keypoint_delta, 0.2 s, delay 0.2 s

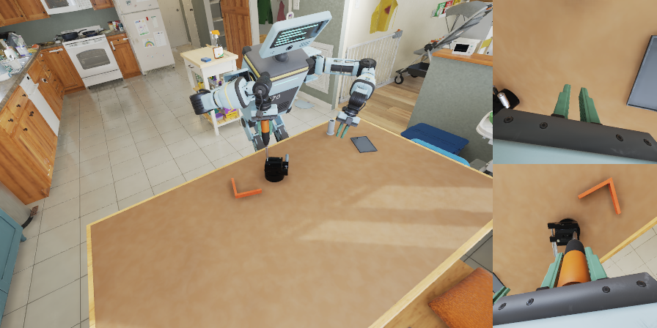R 25 578 933, 0 100 0, -100 0 2, 36. L 447 776 1144, -36 91 -20, 91 31 -27, 17. Base. Camera 1617, -7 63 77, 99 11 0

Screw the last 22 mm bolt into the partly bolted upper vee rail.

R500499500464501501536500499 L539511517528505506542521537 B500500500
